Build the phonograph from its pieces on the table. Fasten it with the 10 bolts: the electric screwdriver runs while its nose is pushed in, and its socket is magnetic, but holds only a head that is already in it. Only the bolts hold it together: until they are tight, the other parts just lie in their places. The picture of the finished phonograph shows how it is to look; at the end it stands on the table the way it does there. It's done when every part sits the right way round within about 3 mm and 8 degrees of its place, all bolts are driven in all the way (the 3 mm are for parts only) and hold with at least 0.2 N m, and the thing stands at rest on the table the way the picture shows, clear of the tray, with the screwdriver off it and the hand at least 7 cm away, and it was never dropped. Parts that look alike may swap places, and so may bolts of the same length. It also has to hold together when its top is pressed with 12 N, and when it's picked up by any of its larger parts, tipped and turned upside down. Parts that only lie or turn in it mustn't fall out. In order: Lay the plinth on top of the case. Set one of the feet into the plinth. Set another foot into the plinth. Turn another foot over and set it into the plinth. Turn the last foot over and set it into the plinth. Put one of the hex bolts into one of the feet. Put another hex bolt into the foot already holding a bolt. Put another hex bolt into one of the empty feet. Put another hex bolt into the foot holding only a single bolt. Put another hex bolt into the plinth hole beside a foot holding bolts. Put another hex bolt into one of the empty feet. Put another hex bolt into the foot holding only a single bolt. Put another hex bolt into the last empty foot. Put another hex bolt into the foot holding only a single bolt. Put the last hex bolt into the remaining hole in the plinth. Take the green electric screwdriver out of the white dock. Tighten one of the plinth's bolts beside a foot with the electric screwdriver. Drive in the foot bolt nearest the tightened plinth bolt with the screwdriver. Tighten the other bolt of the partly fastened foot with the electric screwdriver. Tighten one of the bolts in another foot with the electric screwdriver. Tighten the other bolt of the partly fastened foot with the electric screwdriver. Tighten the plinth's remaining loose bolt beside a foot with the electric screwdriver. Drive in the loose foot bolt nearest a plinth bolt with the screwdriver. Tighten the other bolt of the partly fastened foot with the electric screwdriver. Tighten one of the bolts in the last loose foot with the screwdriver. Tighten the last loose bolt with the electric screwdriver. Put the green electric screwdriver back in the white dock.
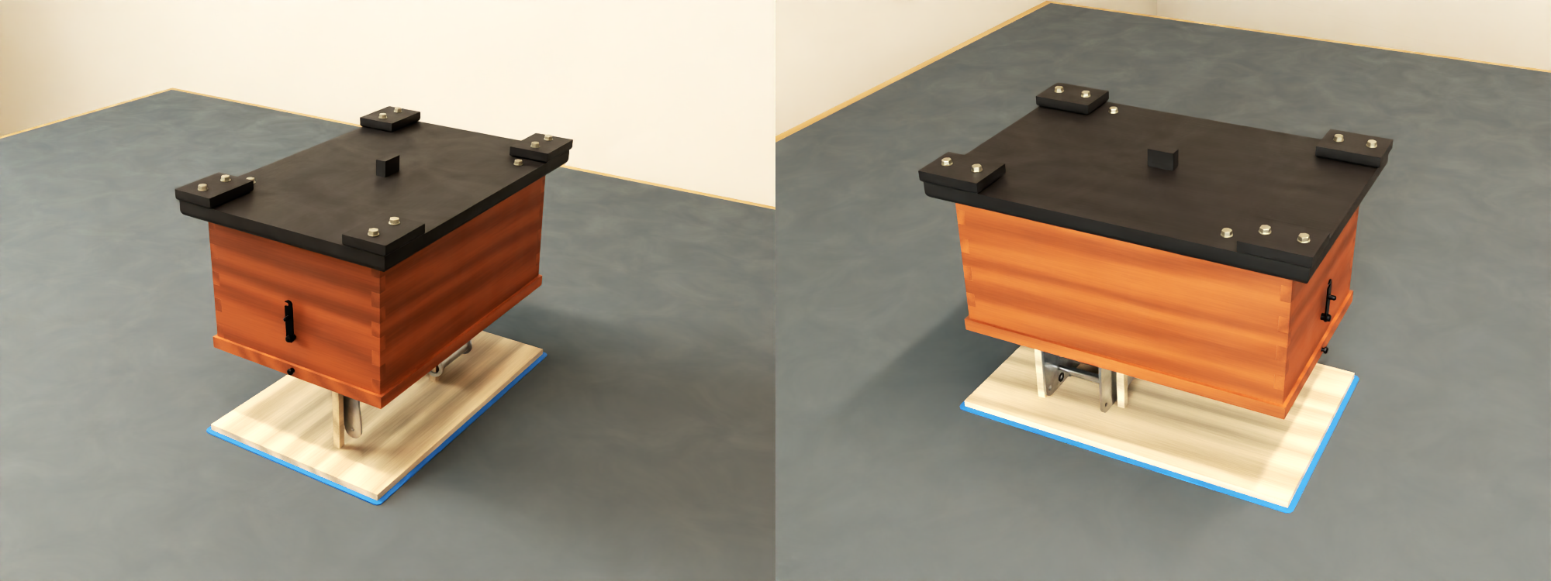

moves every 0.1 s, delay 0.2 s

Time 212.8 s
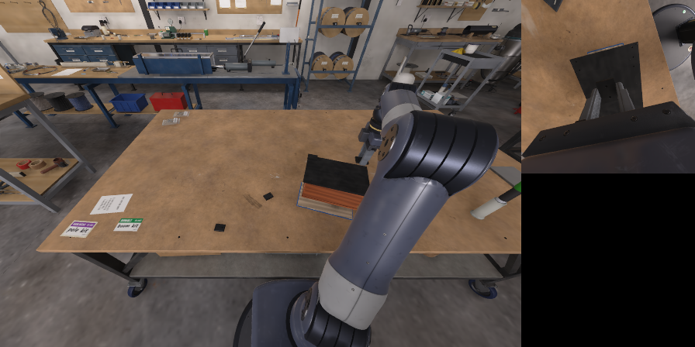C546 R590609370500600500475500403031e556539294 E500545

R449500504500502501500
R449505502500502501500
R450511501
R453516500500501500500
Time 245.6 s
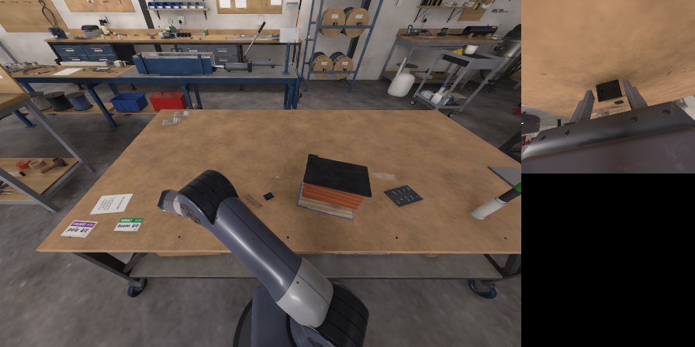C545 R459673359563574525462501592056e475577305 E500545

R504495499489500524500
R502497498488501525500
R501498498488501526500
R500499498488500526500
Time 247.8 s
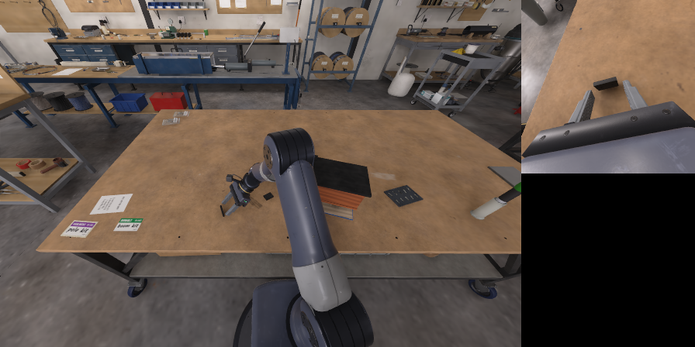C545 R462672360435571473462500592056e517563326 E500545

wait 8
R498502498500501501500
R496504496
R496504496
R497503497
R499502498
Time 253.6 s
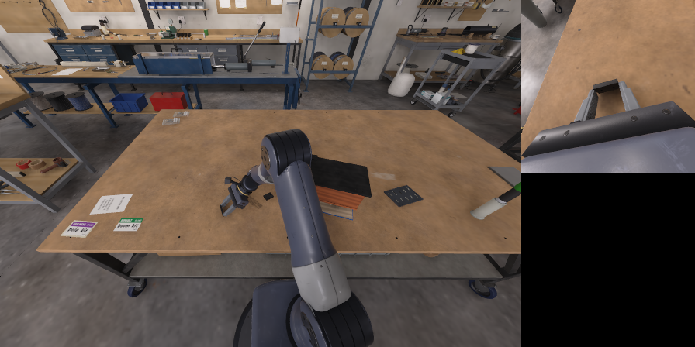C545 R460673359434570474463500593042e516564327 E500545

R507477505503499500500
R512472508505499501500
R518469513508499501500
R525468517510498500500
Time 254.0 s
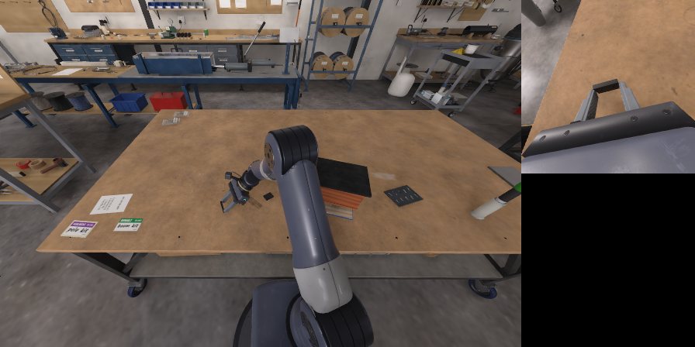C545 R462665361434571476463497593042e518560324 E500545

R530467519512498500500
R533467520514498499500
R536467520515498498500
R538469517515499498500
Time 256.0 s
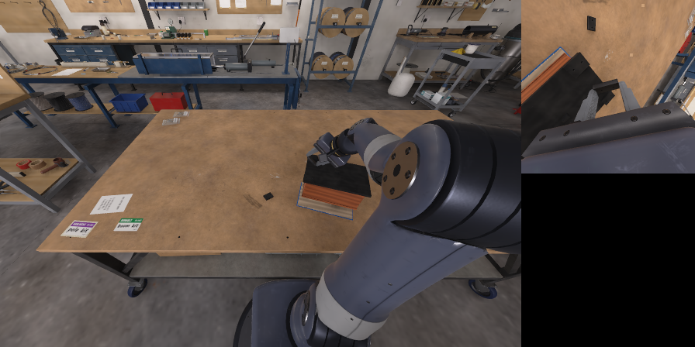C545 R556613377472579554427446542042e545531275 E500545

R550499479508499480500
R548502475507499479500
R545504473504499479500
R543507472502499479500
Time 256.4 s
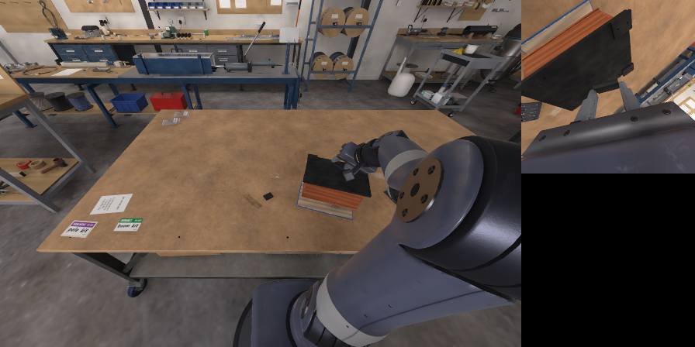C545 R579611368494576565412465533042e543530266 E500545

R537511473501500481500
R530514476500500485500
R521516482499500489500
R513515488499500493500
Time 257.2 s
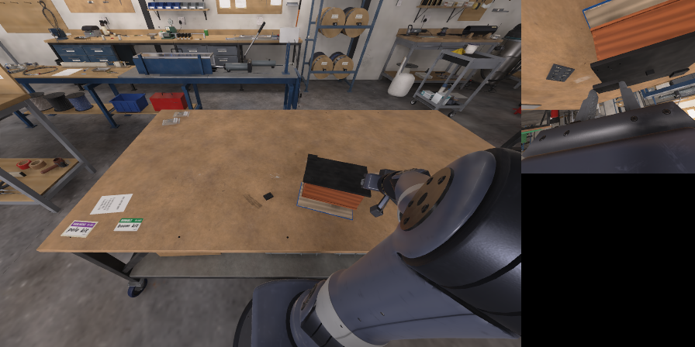C545 R601620351522572566405500531042e541530261 E500545

hold
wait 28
R500502499
R500504499
R500505500
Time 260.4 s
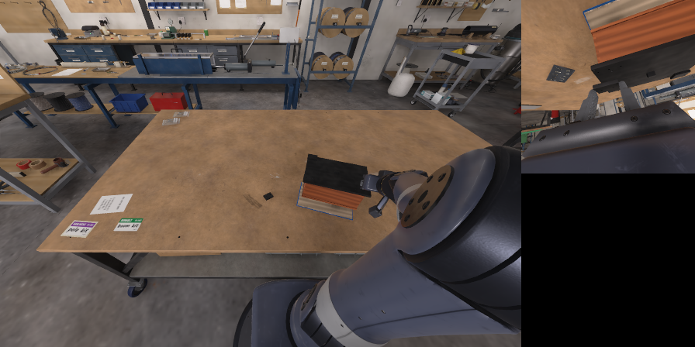C545 R601621351522572566405500532042e542530262 E500545

R501505500
R501506500
R500505500
R500505500
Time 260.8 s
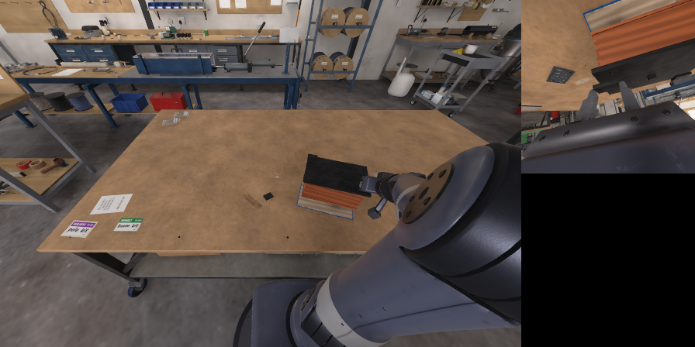C545 R601623351522572566405500532042e543530263 E500545

R500505500
R501505500
R500505500
R500505500
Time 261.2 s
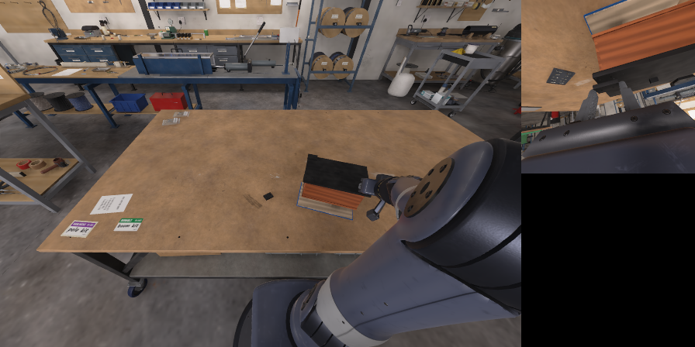C545 R601626351522572566405500532042e544530265 E500545

R500504500
R500504499
R500504499
R500503500
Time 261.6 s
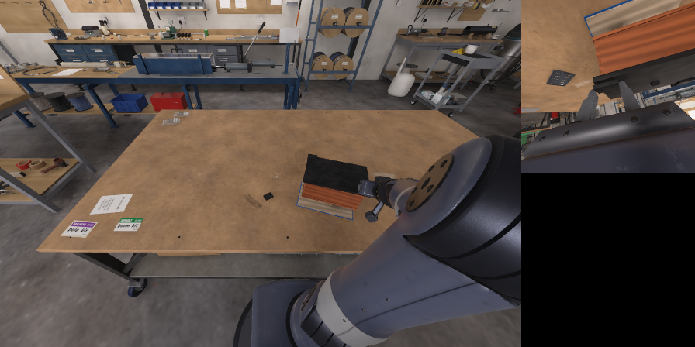C545 R601628352522572566405500532042e545530266 E500545

R500504500
hold
R500500500500500500500
hold
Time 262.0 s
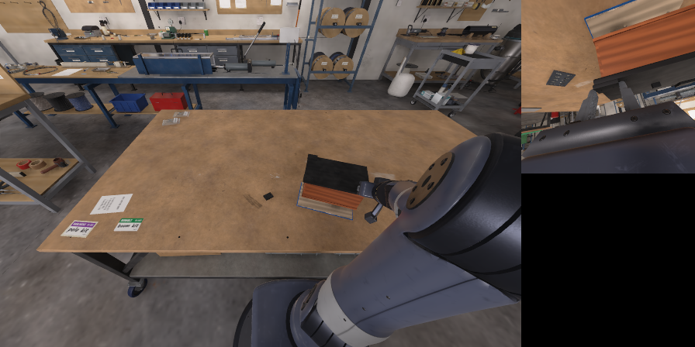C545 R601629351522571566405500532042e546530267 E500545

hold
hold
hold
hold
hold
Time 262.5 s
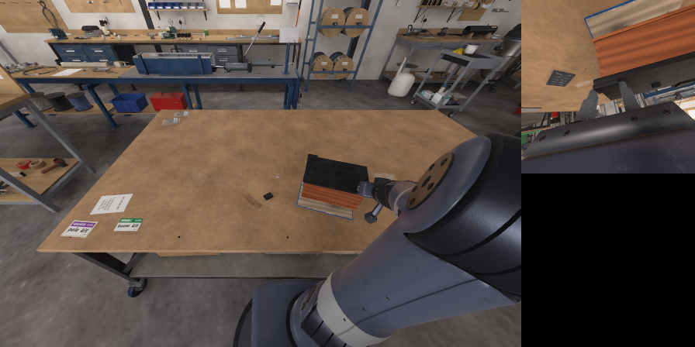C545 R601629351523571566405500532042e545530266 E500545

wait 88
R500500500500500500514
R500500500500500500509
hold
hold
hold
hold
hold
hold
hold
hold
hold
hold
hold
hold
hold
hold
R500497499
R500493499
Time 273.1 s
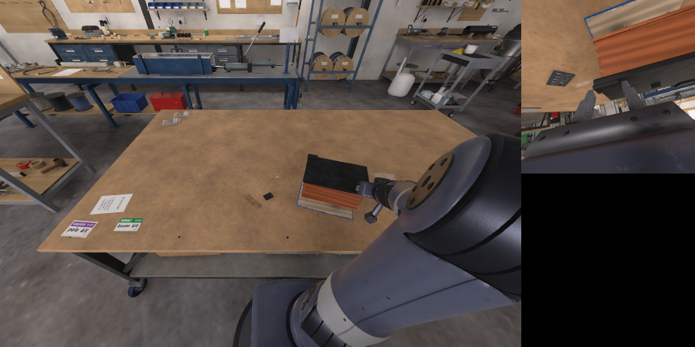C545 R601629351523571566405500532051e545530266 E500545

R500487499
R500482501501499499500
R501475505503499498500
R502467509504499496500
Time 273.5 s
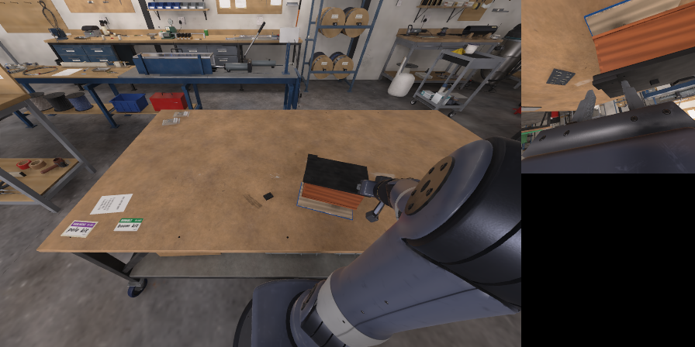C545 R601626351522571566405501532051e544530264 E500545

R503459516506498494500
R502455521507497493506
R500452524509496493500
R498450525510496492500
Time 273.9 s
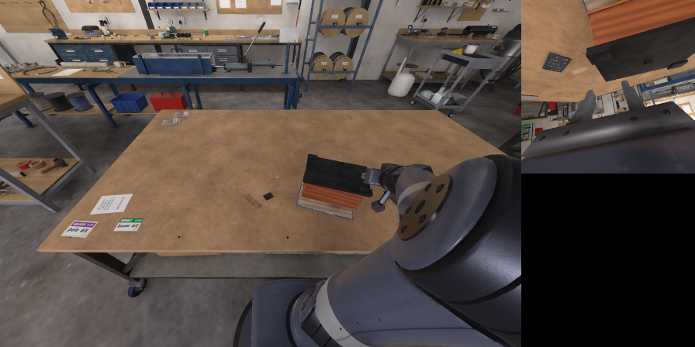C545 R602612355525566571405505530051e539530259 E500545

R497449524510496492500
R495450523510495492500
R492449522510495492500
R489449520510495493500
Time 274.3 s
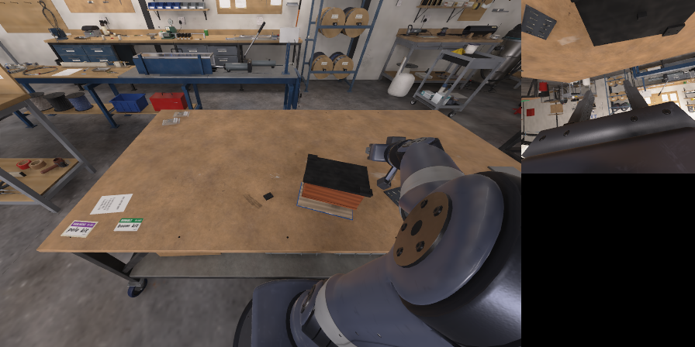C545 R601590366528552581404512525057e536530256 E500545

R486449518510495493500
R483451518509494493500
R479451519509494494500
R475452519510493495500
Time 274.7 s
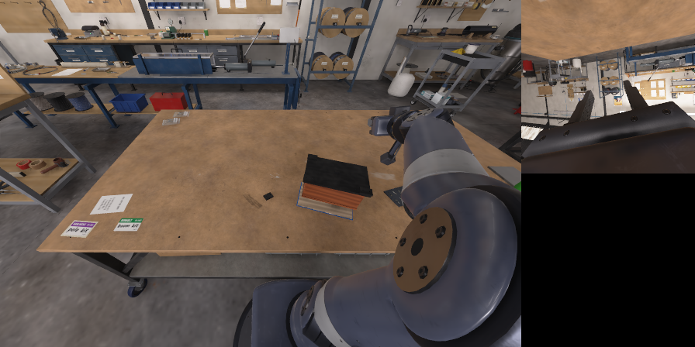C545 R597568375527537589404520520057e535530253 E500545

R471456519509492495500
R468462519508492495500
R464473521506491496500
R461485523503490498500
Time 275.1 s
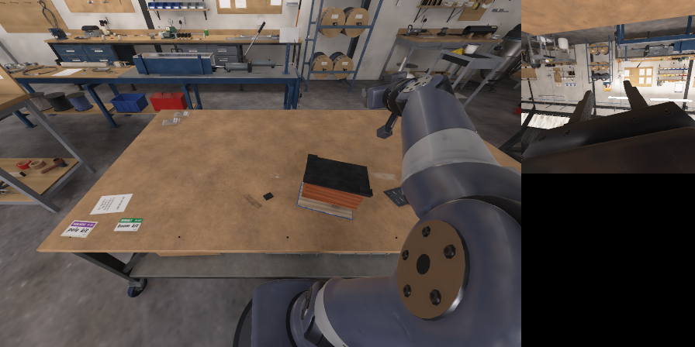C545 R586548383520523595404526513057e535530252 E500545

R460500524501490499500
R460513525499490500500
R464525521496491501500
R466535517493492501500
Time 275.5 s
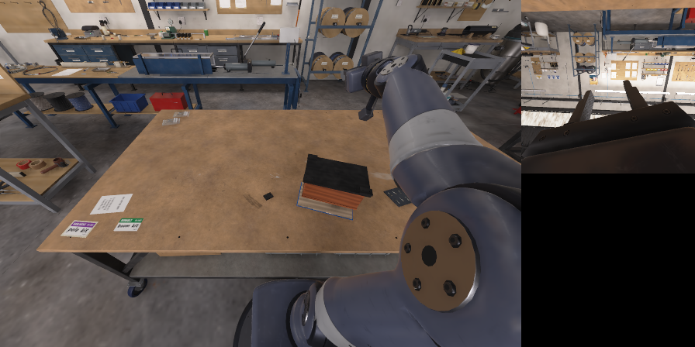C545 R569541393507517598405530501057e538530256 E500545

R470541514492493501500
R473544512492493501500
R475548509491494501500
R477549506491495501500
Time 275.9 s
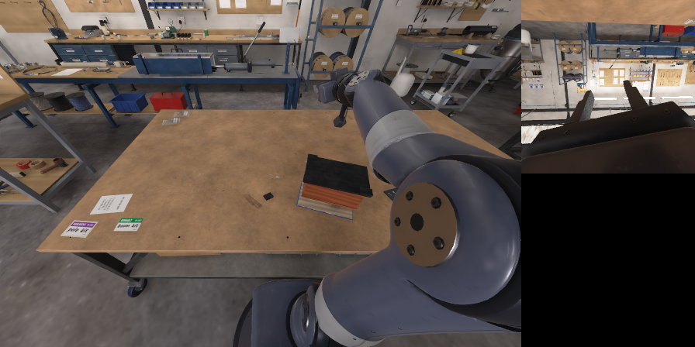C545 R554555402495526597405528488057e540530263 E500545

R478549503490495501500
R478550501490495501500
R478550499490496501500
R478550496489496500500
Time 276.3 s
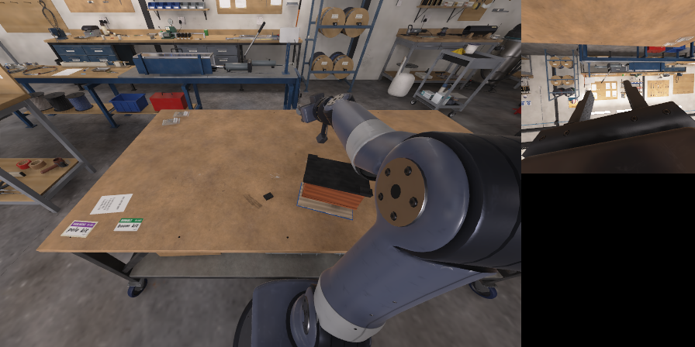C545 R544577405487539591406524476057e541530271 E500545

R479551491489496500500
R481550487490496500500
R482551484489496500500
R483551481489496500500
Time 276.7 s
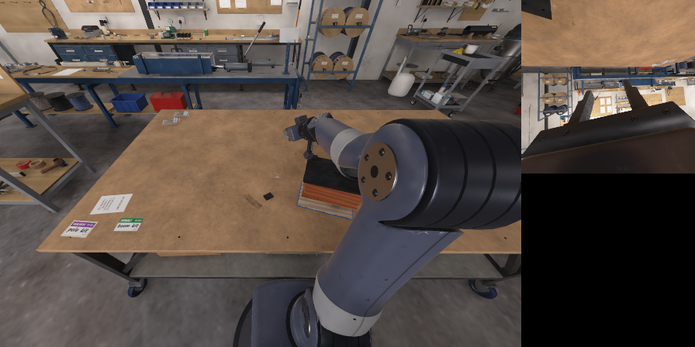C545 R534599404481553583408519467057e540532279 E500545

R485549479489496500500
R485549477488497500500
R486548475488497499500
R487548472488496499500
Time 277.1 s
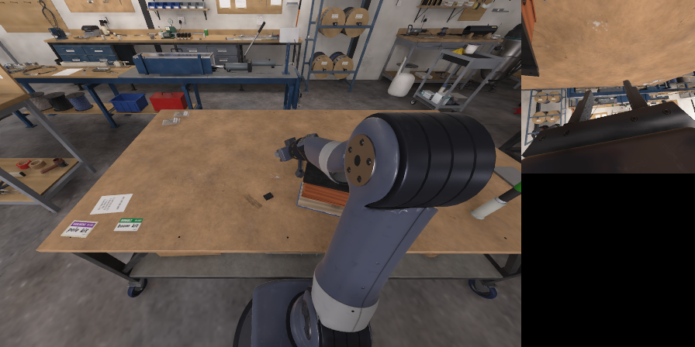C545 R526622396476565572410512459057e539533286 E500545

R489545472489497500500
R491544473489497499500
R491541476490497499500
R492535481492498499500
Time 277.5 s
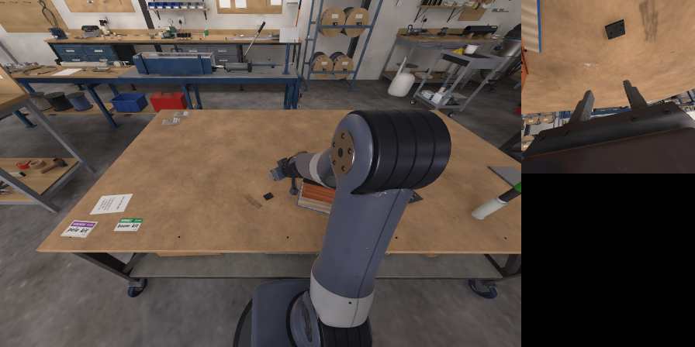C545 R520643385474577558412505453057e538536293 E500545

R494528488494499500500
R495520494497499500500
R497513499
R499508500499500500500
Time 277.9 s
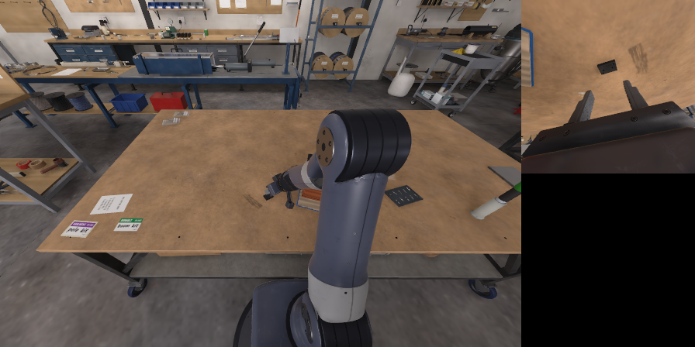C545 R516659377473584547413500450057e536540301 E500545

R500503501
hold
hold
hold
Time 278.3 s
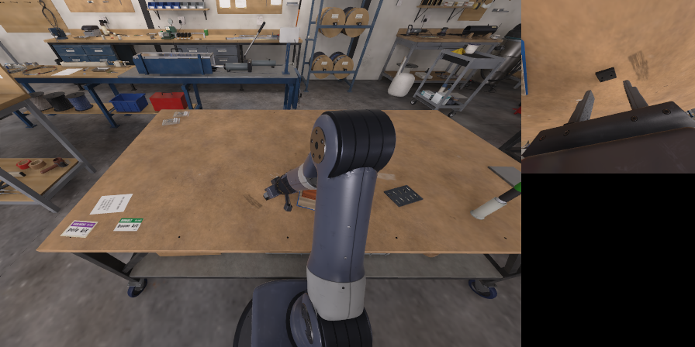C545 R515663377473585546414499450057e535542305 E500545

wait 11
R500502500
R498506501
R497512504
R496517507
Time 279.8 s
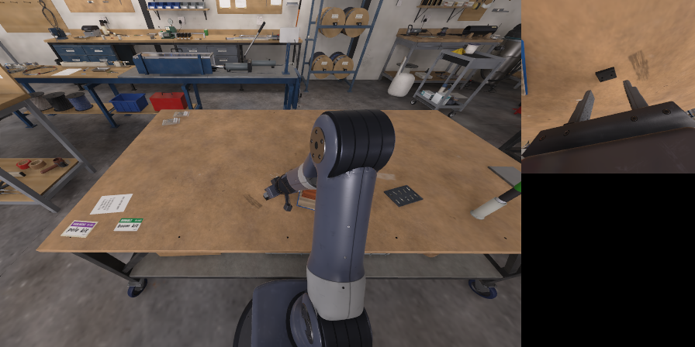C545 R515664377473585546414499450057e535542305 E500545

R496519508501499500500
R496518507
R497514505
R498508502500500500500
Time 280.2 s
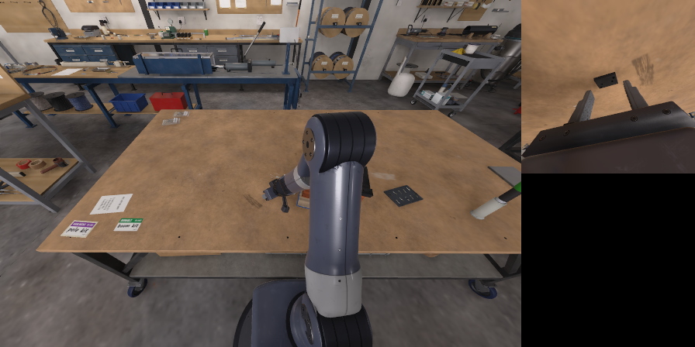C545 R513671380473584546414500449057e533547312 E500545

R499503501
R500500500
hold
hold
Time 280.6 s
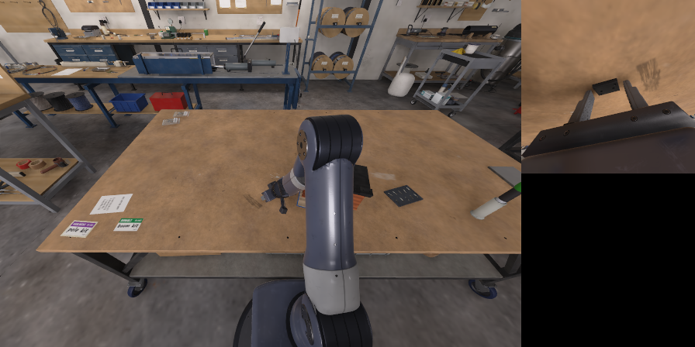C545 R512675382473584546414500449057e532550316 E500545

R501499499500500500460
R501499499500500500460
R500500500500500500460
R500500500500500500460
R500500499500500500490
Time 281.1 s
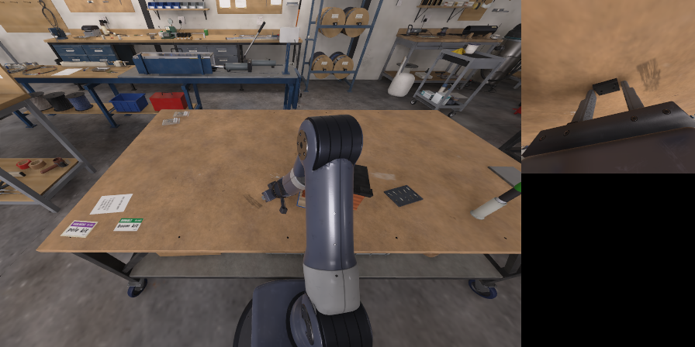C545 R512675382473584546414500449044e533550316 E500545

R500500499500500500490
R500500499500500500490
hold
hold
